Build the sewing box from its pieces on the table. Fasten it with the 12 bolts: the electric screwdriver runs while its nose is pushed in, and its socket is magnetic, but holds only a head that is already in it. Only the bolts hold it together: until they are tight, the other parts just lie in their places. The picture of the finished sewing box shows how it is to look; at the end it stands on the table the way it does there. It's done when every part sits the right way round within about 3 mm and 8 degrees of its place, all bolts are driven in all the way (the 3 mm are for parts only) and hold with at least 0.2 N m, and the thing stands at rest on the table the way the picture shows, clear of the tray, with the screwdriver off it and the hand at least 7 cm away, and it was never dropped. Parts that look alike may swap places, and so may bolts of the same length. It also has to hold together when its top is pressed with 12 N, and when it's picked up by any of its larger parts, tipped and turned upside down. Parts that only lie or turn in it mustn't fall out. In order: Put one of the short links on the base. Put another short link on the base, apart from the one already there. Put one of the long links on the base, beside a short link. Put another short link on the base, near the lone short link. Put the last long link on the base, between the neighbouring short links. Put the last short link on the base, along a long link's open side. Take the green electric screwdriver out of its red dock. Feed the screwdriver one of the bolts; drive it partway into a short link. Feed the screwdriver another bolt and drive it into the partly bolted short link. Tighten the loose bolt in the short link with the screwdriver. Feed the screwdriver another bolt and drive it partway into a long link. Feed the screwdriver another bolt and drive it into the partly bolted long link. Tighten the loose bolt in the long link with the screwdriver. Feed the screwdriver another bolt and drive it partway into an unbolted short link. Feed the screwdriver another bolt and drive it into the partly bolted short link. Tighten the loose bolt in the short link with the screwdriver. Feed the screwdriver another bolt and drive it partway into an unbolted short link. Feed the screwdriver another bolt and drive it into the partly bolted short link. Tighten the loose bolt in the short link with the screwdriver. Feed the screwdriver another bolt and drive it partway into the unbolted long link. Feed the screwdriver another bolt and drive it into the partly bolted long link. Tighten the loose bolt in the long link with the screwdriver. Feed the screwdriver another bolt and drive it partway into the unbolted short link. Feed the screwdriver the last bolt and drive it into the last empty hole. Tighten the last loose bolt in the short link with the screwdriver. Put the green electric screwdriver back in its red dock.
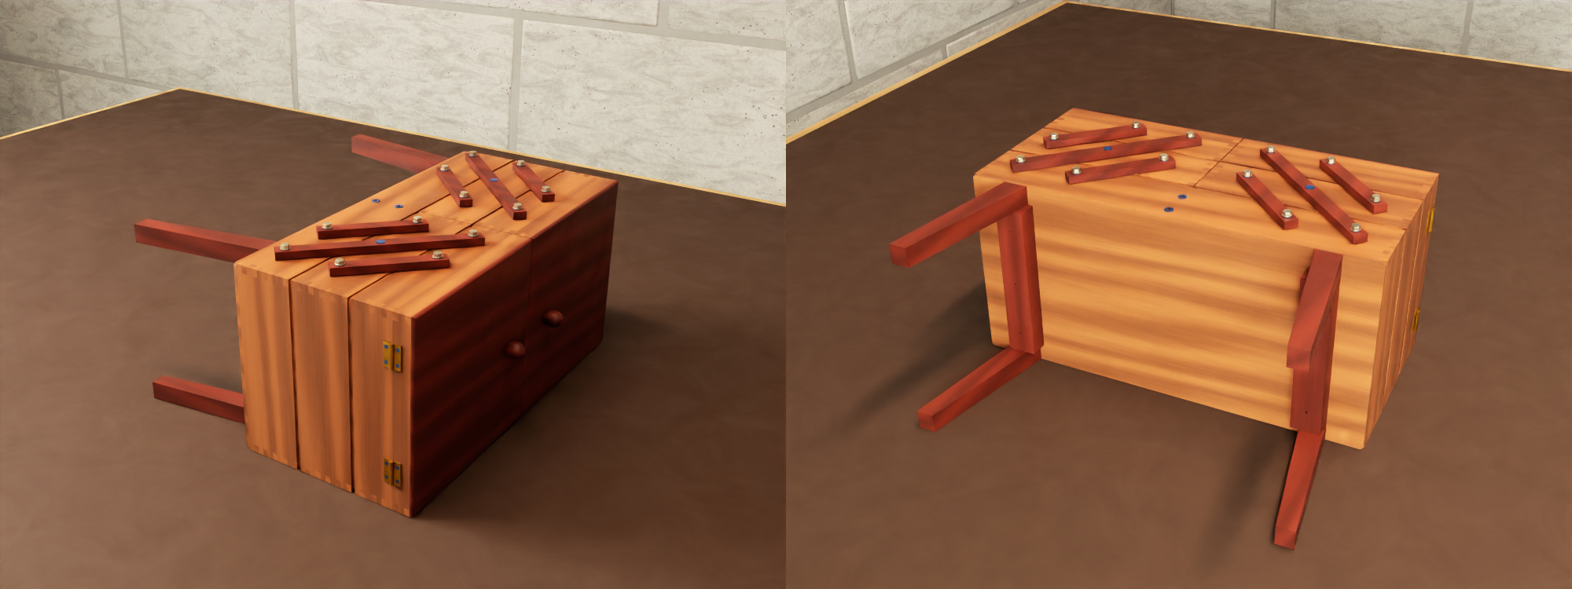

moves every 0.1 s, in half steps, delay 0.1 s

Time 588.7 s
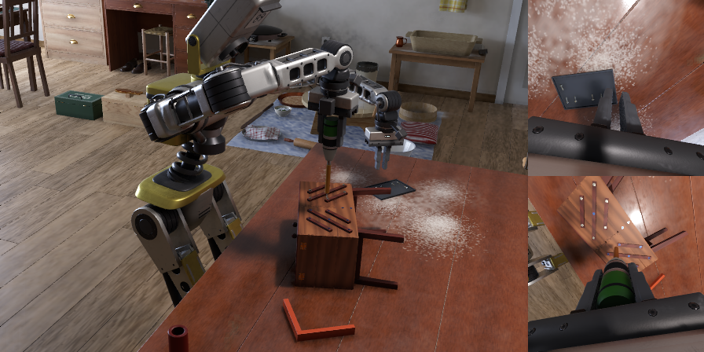C524 R545633602501600501587500450037e484588563 L601691701499600500403499476012e555627756

R509512489499500502500 L575546561501472498500
R505510496 L573544562499470497500
R503502499 L565540559498472499500
L556536554498476499500
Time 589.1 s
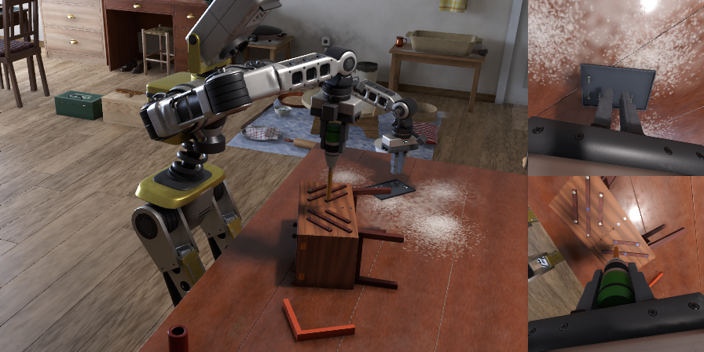C524 R546635601500600500587500450037e485589563 L616700715499600500410499456012e557630752

L540534538501482498500
L525528520501490498500
L512520507
L503510502
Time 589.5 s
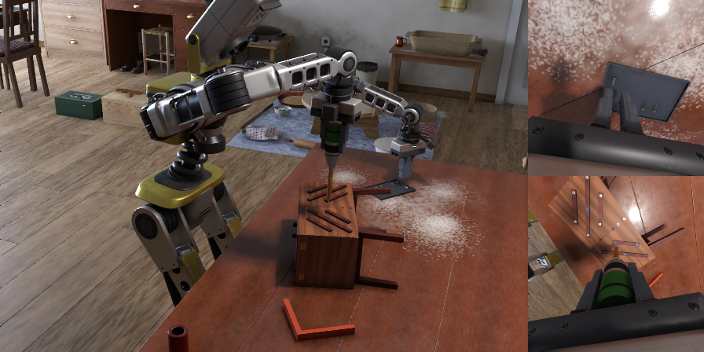C524 R546635601500600500587500450037e485589563 L622707721499600500414499448012e559632749

L501504498
hold
hold
hold
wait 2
